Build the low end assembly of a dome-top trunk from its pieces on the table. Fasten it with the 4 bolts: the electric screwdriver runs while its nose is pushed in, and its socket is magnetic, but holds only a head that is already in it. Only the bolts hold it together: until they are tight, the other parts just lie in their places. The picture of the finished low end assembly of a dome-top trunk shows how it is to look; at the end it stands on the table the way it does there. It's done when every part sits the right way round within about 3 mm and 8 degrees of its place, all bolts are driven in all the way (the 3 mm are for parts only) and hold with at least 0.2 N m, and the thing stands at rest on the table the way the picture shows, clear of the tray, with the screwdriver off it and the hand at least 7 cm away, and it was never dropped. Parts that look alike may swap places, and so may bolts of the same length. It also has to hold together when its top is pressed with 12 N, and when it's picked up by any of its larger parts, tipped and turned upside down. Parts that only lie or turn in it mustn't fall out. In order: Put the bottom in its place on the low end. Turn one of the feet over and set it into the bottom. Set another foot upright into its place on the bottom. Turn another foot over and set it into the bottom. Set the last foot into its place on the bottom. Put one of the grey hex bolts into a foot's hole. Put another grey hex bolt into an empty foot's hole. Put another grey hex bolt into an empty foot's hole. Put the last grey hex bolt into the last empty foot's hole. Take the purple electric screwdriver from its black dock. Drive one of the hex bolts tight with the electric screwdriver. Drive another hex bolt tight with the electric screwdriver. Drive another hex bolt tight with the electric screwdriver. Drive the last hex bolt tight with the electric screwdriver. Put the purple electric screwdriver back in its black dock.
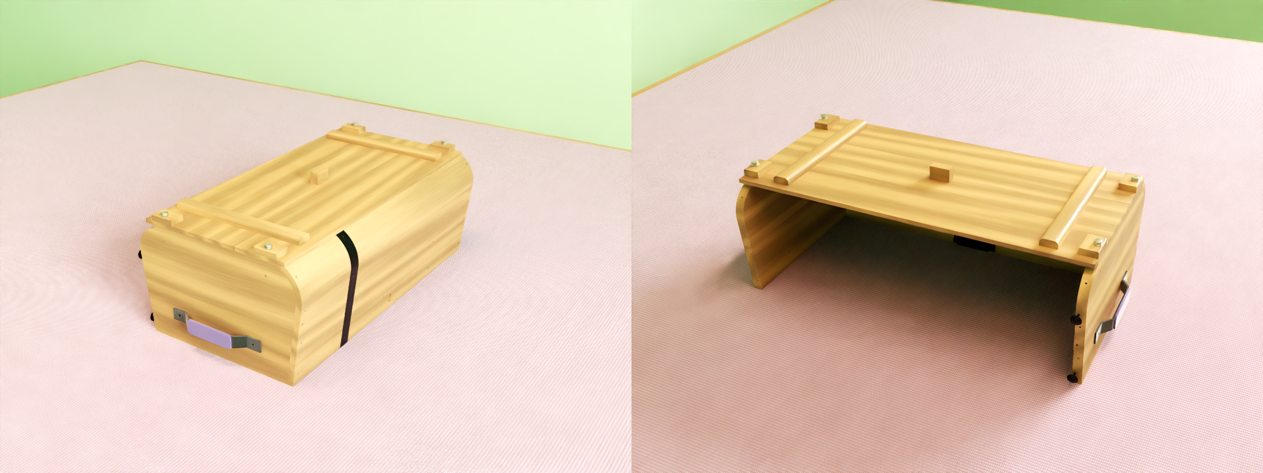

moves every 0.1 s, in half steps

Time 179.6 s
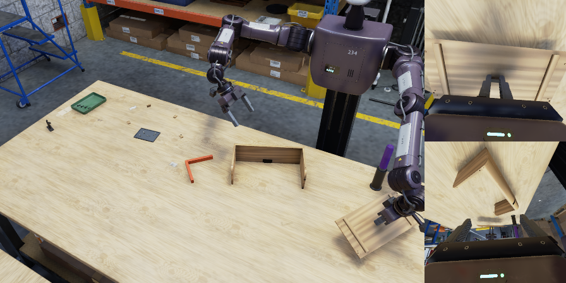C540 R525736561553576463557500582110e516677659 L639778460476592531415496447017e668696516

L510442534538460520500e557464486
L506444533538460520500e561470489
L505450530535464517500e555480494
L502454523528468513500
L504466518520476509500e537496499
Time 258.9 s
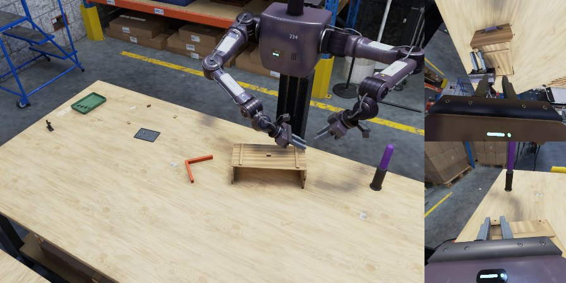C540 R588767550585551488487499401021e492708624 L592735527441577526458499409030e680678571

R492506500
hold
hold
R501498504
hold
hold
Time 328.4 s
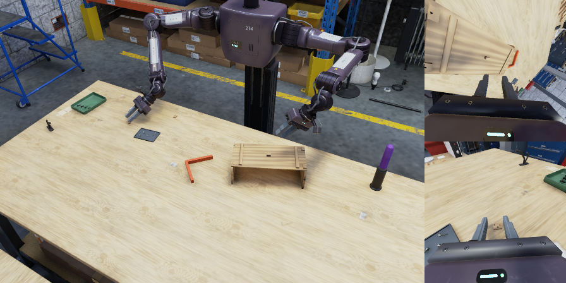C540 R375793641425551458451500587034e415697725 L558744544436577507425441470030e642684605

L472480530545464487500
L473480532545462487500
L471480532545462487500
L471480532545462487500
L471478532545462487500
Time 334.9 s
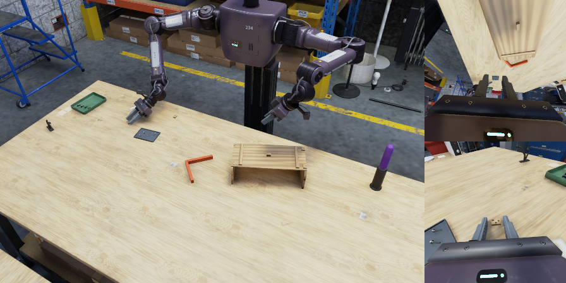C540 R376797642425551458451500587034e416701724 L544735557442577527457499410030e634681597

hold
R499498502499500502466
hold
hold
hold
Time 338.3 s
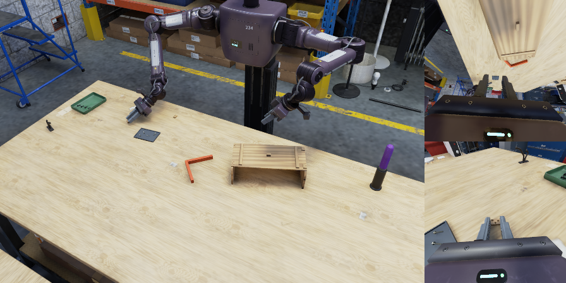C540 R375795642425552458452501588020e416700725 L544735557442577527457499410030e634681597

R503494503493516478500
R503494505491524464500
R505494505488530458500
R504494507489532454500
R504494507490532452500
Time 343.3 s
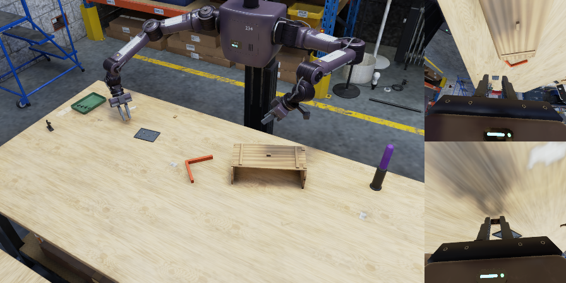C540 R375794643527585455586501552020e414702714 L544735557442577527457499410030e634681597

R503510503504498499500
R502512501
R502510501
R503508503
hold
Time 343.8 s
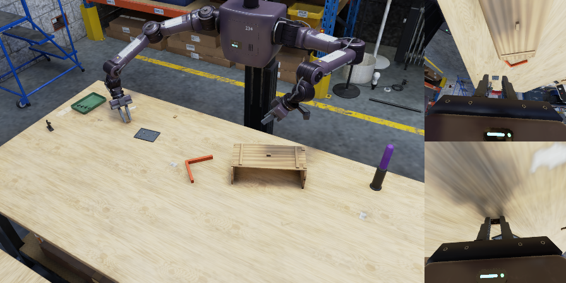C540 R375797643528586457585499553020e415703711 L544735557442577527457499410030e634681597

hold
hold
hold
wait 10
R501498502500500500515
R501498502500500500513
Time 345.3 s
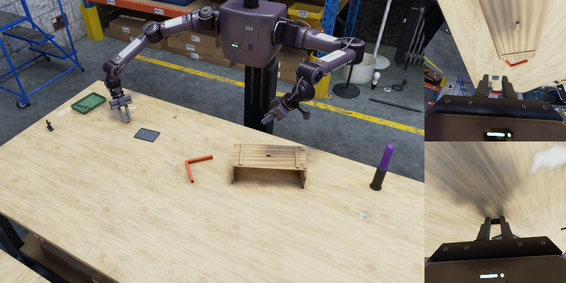C540 R375797643528586457585499553020e415703710 L544735557442577527457499410030e634681597

hold
R504498501
hold
hold
hold
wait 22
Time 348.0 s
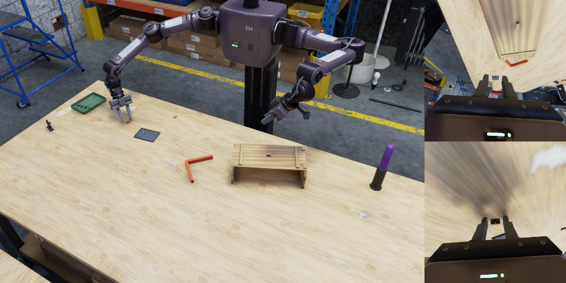C540 R375797643528586457585499553033e415703710 L544735557442577527457499410030e634681597

R502490501
R502482501500498500500
R503482503501488504500
R503488503501476511500
R503492503502460515500
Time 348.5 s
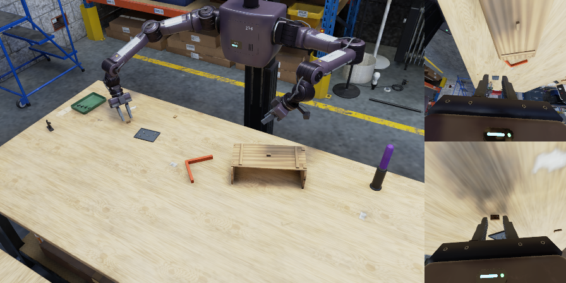C540 R375794643529588461577503564033e414701709 L544735557442577527457499410030e634681597

R503492505504448518500
R503490503504444518500
R505488503504442518500
R507488504502442517500
R507490504502442517500
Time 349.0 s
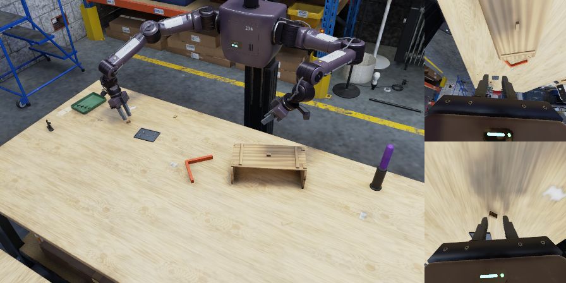C540 R376792644530593480531511594033e415697697 L544735557442577527457499410030e634681597

R508492502502440515500
R506492500503440513500
R506492500505440512500
R509492498506440510500
R507492498504440509500
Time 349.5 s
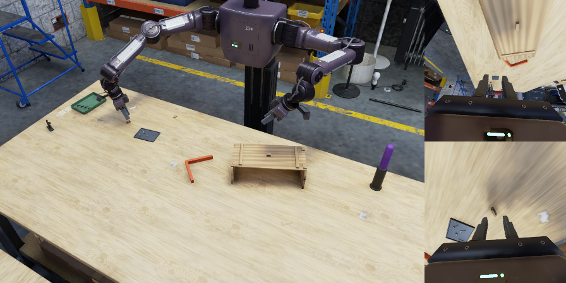C540 R377791644526597498479508597033e417693686 L544735557442577527457499410030e634681597

R506496500504440509500
R506498500506440508500
R503498497507440506500
R503498495509440504500e523508450
R507496496509440504500 Le495494495
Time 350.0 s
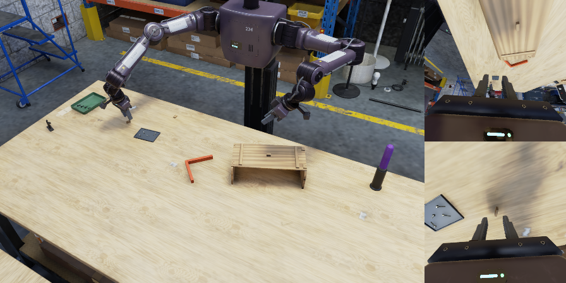C540 R378791642514597518424499565033e421690677 L544735557442577527457499410030e634682597

R507496498510440503500e520504462
R503496497510440503500
R504502499512440501500e521516466
R503496497512440501500
R506502502516442500500e523514469
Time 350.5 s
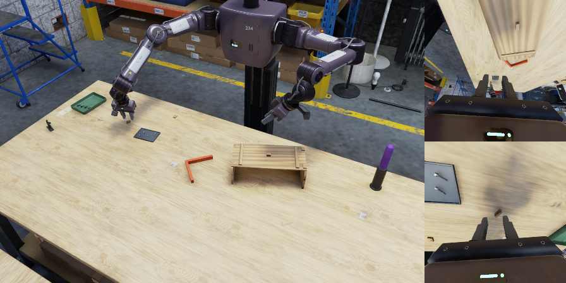C540 R378790641498595532401494512033e425690669 L544735557442577527457499410030e634681597

R502504499516442500500
R502508501519442499500e522522473
R499506504519444499500 Le493496496
R499506504519450499500e518520480
R499504504517458498500
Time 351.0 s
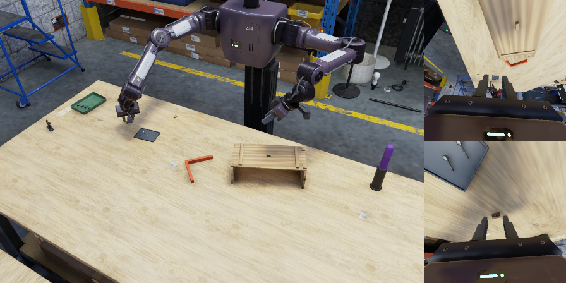C540 R377792640479588542408498460033e429692664 L544735557442577527457499410030e634680597

R500512506511472497500
R499512504504486499500e513526489
R501508504502496501500 Le493498494
hold
hold
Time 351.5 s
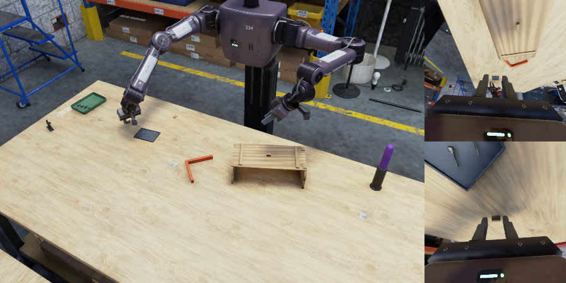C540 R377794640476587544413500451033e430696663 L544735557442577527457499410030e634681597

hold
hold
hold
R501500504
hold
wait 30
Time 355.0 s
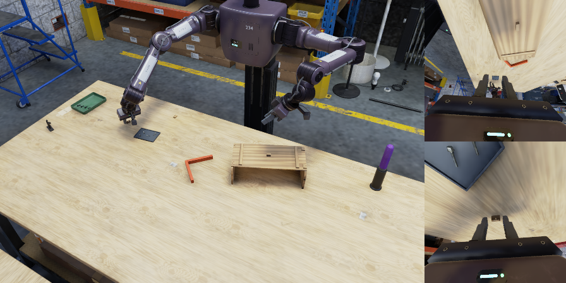C540 R377794640476587544413500451033e430696663 L544735557442577527457499410030e634681597

R501502504500496500500
R500508508500492500500
R498514508500494500500
R500516506
R501510504500498500500
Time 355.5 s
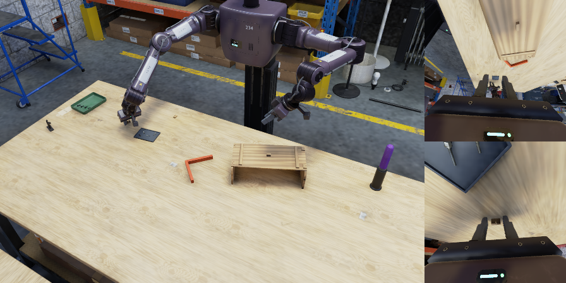C540 R376797641474586543415500448033e430697663 L544735557442577527457499410030e634681597

Re505516497
hold
R502498507500502500466
hold
hold
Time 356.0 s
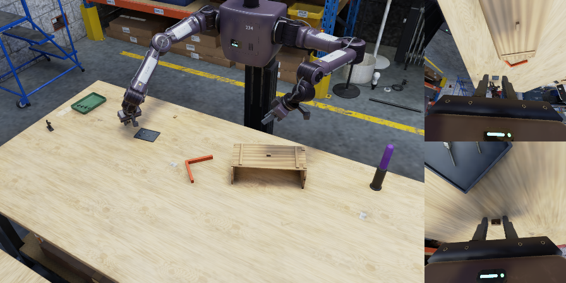C540 R377798641474586543415500448025e430698664 L544735557442577527457499410030e634681597

hold
R501500502
hold
hold
hold
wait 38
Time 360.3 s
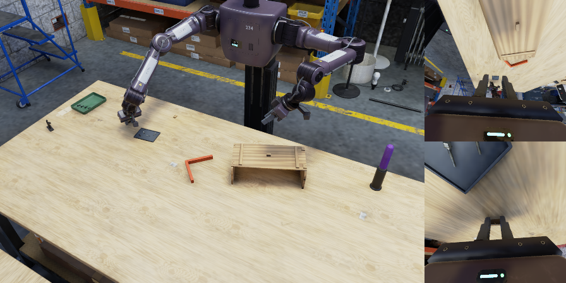C540 R377798641474586543415500448021e430699663 L544735557442577527457499410030e634681597

R501490502
R501480502
R514468495497496495500
R533458484493494488500
R558458468489492480500
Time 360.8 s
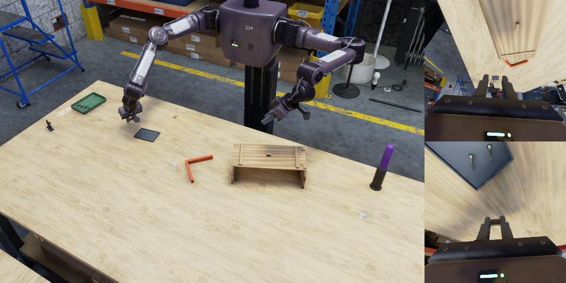C540 R381790637478589539417503445021e427691667 L544735557442577527457499410030e634681597

R579464452486488476500
R589474445484486473500
R595482446482488473500
R596484449482488473500
R596484449482488473500
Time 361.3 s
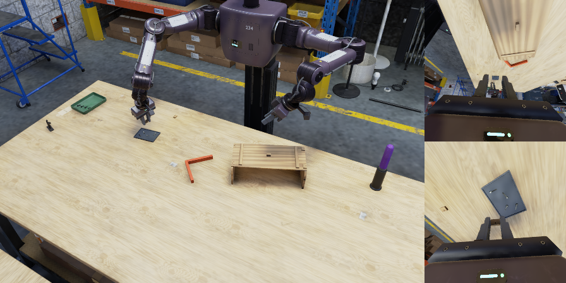C540 R407784622497597522427513433021e424683671 L544735557442577527457499410030e634681597

R593484446484486473500
R591484443484486473500
R594482442482488473500
R593480444482488473500
R592480448482486473500
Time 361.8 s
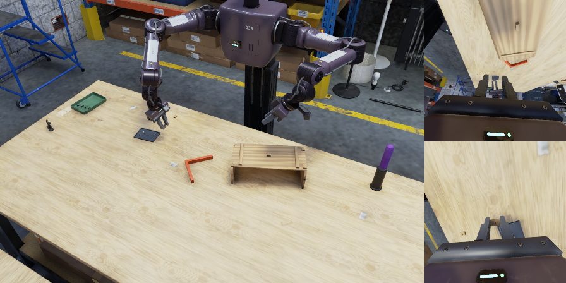C540 R433780605520598508440519422021e424684670 L544735557442577527457499410030e634681597

R595482452482486473500
R595482452484486473500
R596480451484486473500
R594476448482488473500
R595474446483488471500
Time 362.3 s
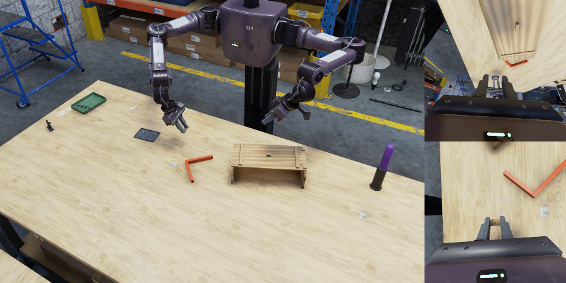C540 R459774591544590497456519412021e427687666 L544735557442577527457499410030e634681597

R595472444482486473500
R599474447482486473500
R597476447484488473500
R594478448484488473500
R594476450482488473500
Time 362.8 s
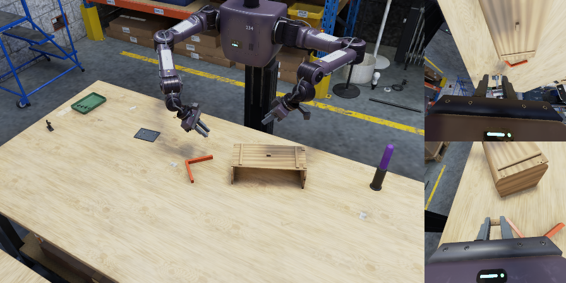C540 R487768575566574492473514405021e436692656 L544735557442577527457499410030e634681597

R591472451482488473500
R589474451482488475500
R589478451482488475500
R581486457484488475500
R569496464487490478500
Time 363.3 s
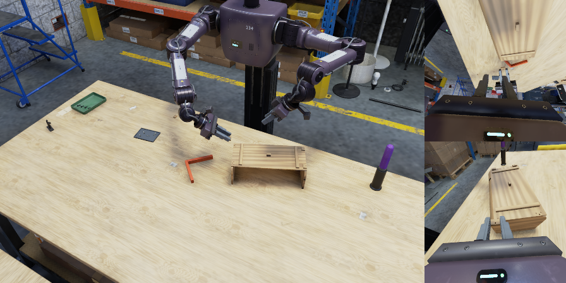C540 R511762561583555491487504401021e451698646 L545735557442577527457499410030e634681597

R545508477491494485500
R520518493496498493500
R504516501497500497500
hold
hold
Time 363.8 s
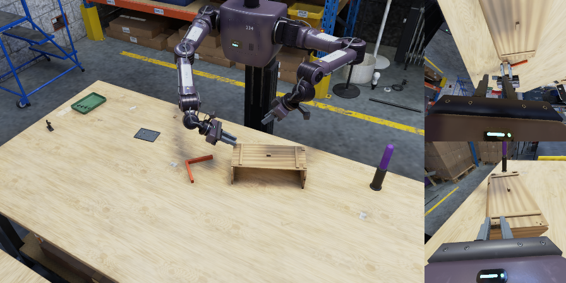C540 R515766558586550491489501401021e459702642 L544735557442577527457499410030e634681597

hold
hold
hold
hold
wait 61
R498504506498500501500
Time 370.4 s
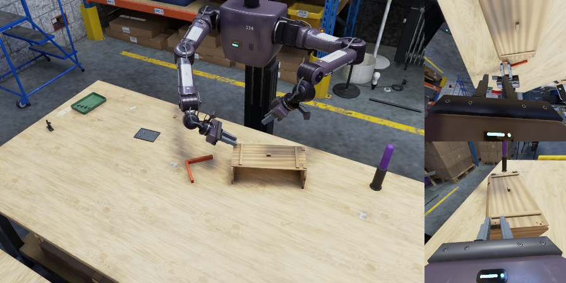C540 R515766558586550491489501401021e459701642 L544735557442577527457499410030e634681597

R498508506497500503500
R498510506
R499510504
R501506504498502499500
hold
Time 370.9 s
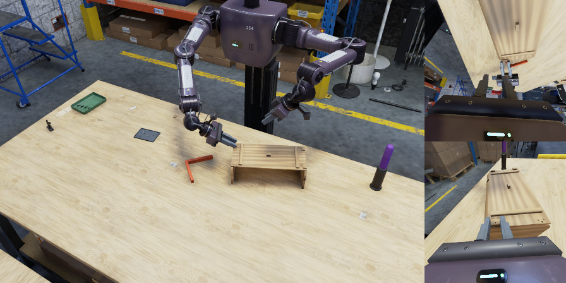C540 R515769558585551490488499401021e459703642 L544735556442577527457499410030e634681597

R498496506
hold
hold
hold
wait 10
R498498506500498500500
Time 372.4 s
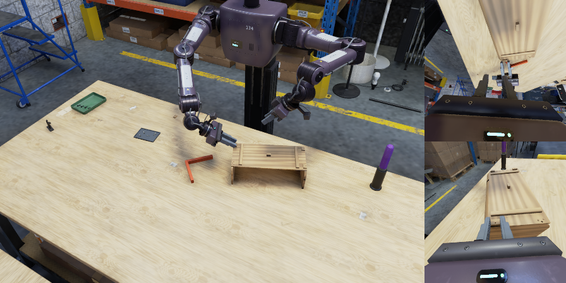C540 R515768558586551490489499401021e459703643 L544735557442577527457499410030e634681597

hold
R498500506
R498504506
R498506506
R500506506
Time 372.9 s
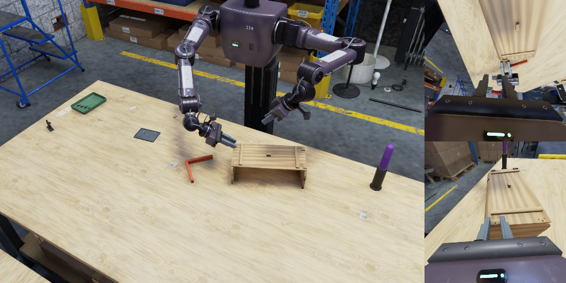C540 R515769558586551490489499401021e460703642 L544735557442577527457499410030e634681597

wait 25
R498502506
R498500506499500502515
R498498506499500502508
hold
hold
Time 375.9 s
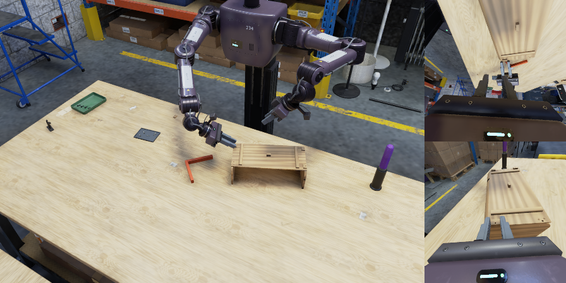C540 R514769558586551490489499401027e459703642 L544735557442577527457499410030e634681597

R498498506
hold
hold
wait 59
R500496506
R498484506
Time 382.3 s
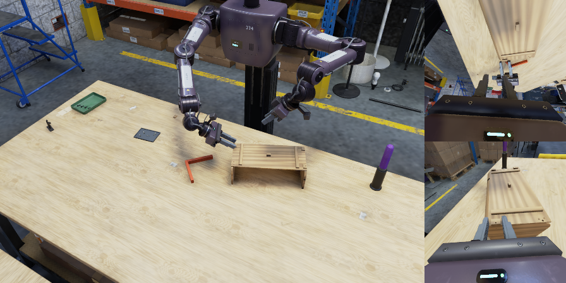C540 R514769558585551491489499401029e459703643 L544735557442577527457499410030e634681597

R496470507502502501500
R484464512516512502500
R474464522530522504500
R459466531540532506500
R448472540546536508500
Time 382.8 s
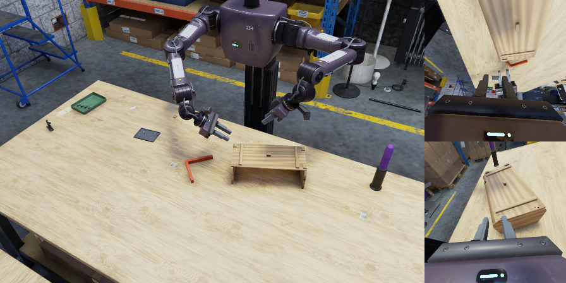C540 R507760563581557487470522407029e448699648 L544735557442577527457499410030e634681597

R445476546546540506500
R447478546547542504500
R445480546545542503500
R445482546543542503500
R447484546543544501500
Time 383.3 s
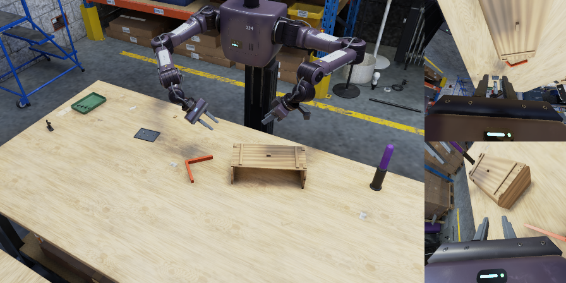C540 R491755575572567482437554444029e432700661 L544735557442577527457499410030e634681597

R447484544544546499500
R445486544542546498500
R445486544540546498500
R445484546538548496500
R444482547538550496500e471492548
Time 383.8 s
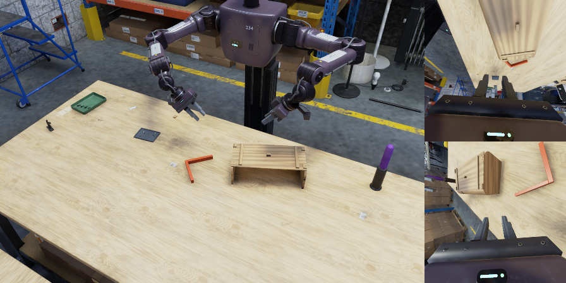C540 R476751587565573478426567501029e423701675 L544735557442577527457499410030e634681597

R444484547539550494500e473478549
R445482544537550493500
R446482542535550493500e480482544
R446484542534550490500e482476547
R445480544534550488500
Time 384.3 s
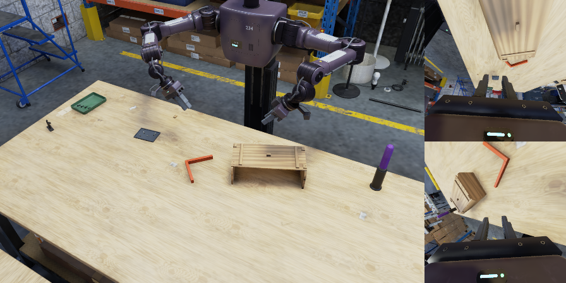C540 R461746598559576473446562557029e416696690 L544735557442577527457499410030e634681597

R444480547534550488500e487478548
R446482550532552488500
R444478547531552485500e491482549
R446480548531550483500e494474548 Le495492497
R449484547531550483500
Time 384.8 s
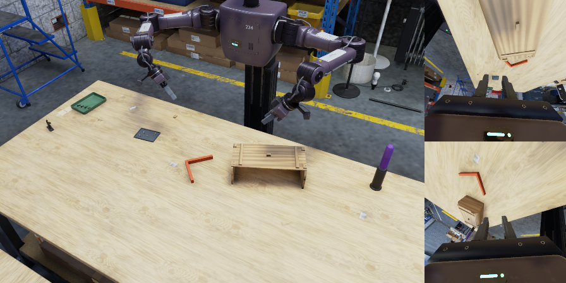C540 R446741611555577469491543590029e413690706 L544735557442577527457499410030e634680597

R446486548531552483500
R444484547529552483500
R444486547530550481500e502484540
R445482544528548478500
R451482537523544481500e504484526
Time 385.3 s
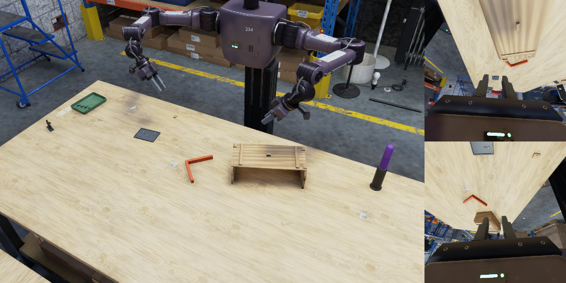C540 R430736623554576464541514590029e413687719 L544735557442577527457499410030e634682597

R460486533521536485500
R473492524516526488500
R484496514510516492500
R492496506505508497500
hold
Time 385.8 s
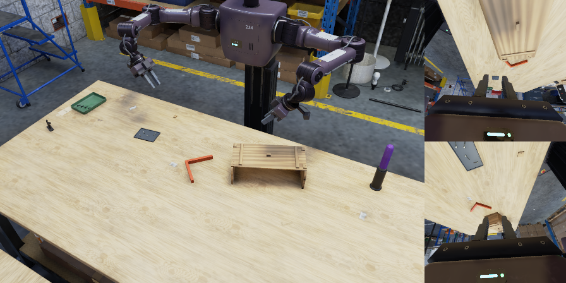C540 R424735627553576462558500582029e414686723 L544735557442577527457499410030e634680597

hold
hold
hold
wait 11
B500496500
B500487500
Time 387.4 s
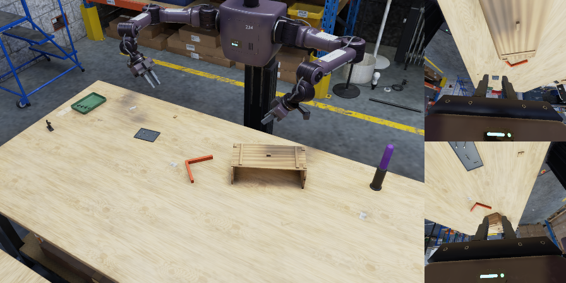C540 R424735627553576463557501582029e414686724 L544735557442577527457499410030e634680597

B500477500
B500468500
B500460500
B500452500
B500446500
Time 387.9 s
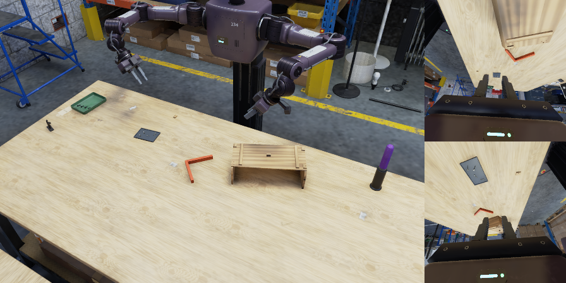C540 R405735638553576462557500582029e397686733 L525735568442577527457499410030e617679607

B500442501
B500439501
B500438500
B500438500
B500440500
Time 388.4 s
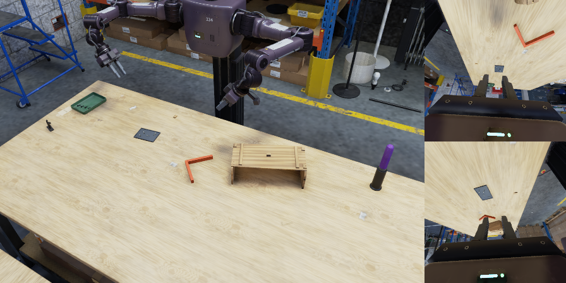C540 R378735653553576462557501582029e368686750 L498735583442577527457499410030e588680624

B500443500
B500447500
B500453500
B500461500
B500469500
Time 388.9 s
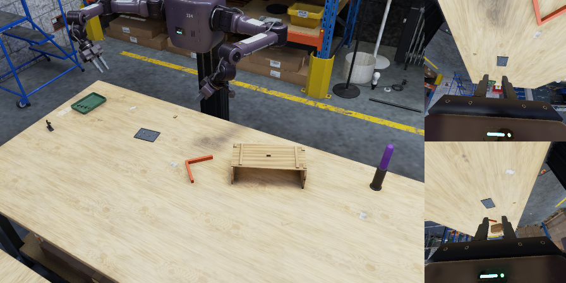C540 R352735669553576462557500582029e344686764 L472735599442577527457499410030e564680638

B500478500
B500488500
hold
hold
hold
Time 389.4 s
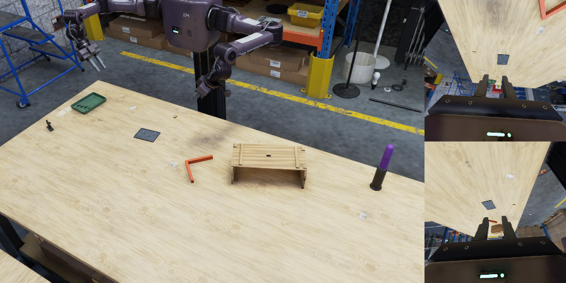C540 R349735670553576463557501582029e338686767 L469735600442577527457499410030e559680641

hold
hold
hold
hold
hold
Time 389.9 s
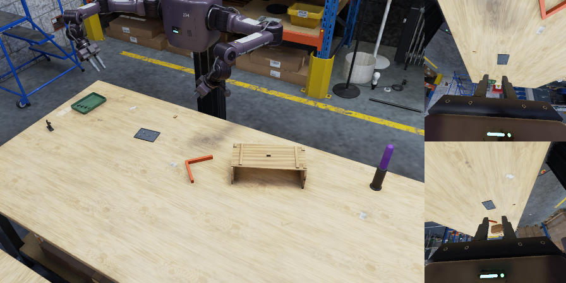C540 R349735670553576462557501582029e338686767 L469735600442577527457499410030e559680641

hold
hold
hold
hold
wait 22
L498504506496504499500
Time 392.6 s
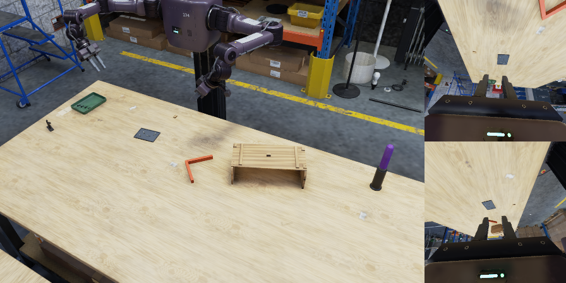C540 R349735670553576462557501582029e338686767 L469735600442577527457499410030e559680641

L493514519490512497500
L483528533483524495503
L473546547473536491500
L468556558468544489500
L468560560465546491500
